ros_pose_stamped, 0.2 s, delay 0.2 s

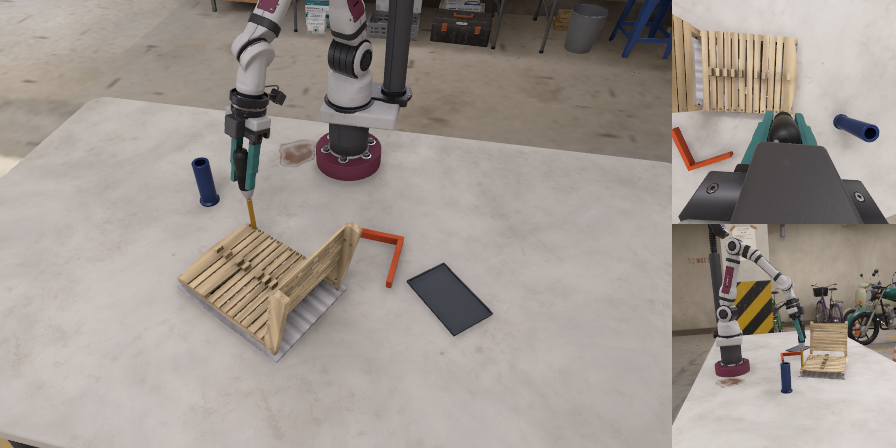R 330 -146 177, 24 -13 -96, -46 -89 1, 31. Camera 993 191 765, -69 -16 -70, -22 98 -1
pose: {position: {x: 0.3304, y: -0.1459, z: 0.1774}, orientation: {x: 0.962, y: -0.233, z: 0.135, w: 0.037}}
gripper: {position: 0.0310}

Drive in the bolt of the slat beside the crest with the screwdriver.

pose: {position: {x: 0.3362, y: -0.1499, z: 0.1795}, orientation: {x: 0.964, y: -0.234, z: 0.126, w: 0.033}}
gripper: {position: 0.0000}
